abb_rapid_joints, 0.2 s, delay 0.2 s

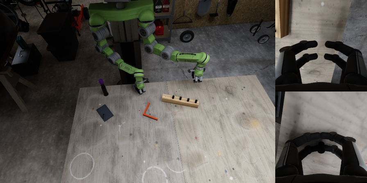R joints -44 -14 73 41 43 -124 58, 389 101 4, 0 -1 -100, 86 50 0, 0, tips 18 -8 131, 18 5 131, -18 12 131, -18 -12 131. L joints 51 15 65 34 62 -151 12, 402 592 138, -1 0 -100, -100 -1 1, 16, tips 18 16 131, 18 -16 131, -18 -16 131, -18 16 131. Torso joints 633. Base. Camera 1315 122 1286, -59 -3 -81, 4 100 -7
T_ROB_R: MoveAbsJ [-44.2,-14.0,72.8,41.2,43.2,-124.4,57.5], vmax, fine, tool0;
T_ROB_R: g_MoveTo 0.0;
T_ROB_R: Set_thumb [18.4,-7.9,131.0];
T_ROB_R: Set_index [18.4,4.9,131.3];
T_ROB_R: Set_middle [-18.4,11.9,130.5];
T_ROB_R: Set_ring [-18.4,-11.8,130.9];
T_ROB_L: MoveAbsJ [50.7,14.6,65.2,34.0,62.1,-150.5,12.0], vmax, fine, tool0;
T_ROB_L: g_MoveTo 16.0;
T_ROB_L: Set_thumb [18.4,15.9,130.5];
T_ROB_L: Set_index [18.4,-16.1,130.9];
T_ROB_L: Set_middle [-18.4,-15.8,130.8];
T_ROB_L: Set_ring [-18.4,15.7,130.6];
Set_torso [632.5];
Set_base [0.0,0.0,0.0];

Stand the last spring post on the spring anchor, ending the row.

T_ROB_R: MoveAbsJ [-41.0,-16.0,75.2,42.1,48.8,-124.7,55.5], vmax, fine, tool0;
T_ROB_R: Set_thumb [18.4,-5.7,130.6];
T_ROB_R: Set_index [18.4,1.8,129.5];
T_ROB_R: Set_middle [-18.4,10.2,129.7];
T_ROB_R: Set_ring [-18.4,-10.0,130.0];
T_ROB_L: MoveAbsJ [50.7,14.5,65.3,34.0,62.1,-150.5,12.0], vmax, fine, tool0;
T_ROB_L: g_MoveTo 15.9;
T_ROB_L: Set_thumb [18.4,15.5,130.9];
T_ROB_L: Set_index [18.4,-16.1,130.8];
T_ROB_L: Set_middle [-18.4,-15.8,130.7];
T_ROB_L: Set_ring [-18.4,15.4,130.6];
Set_base [0.0,0.1,0.0];
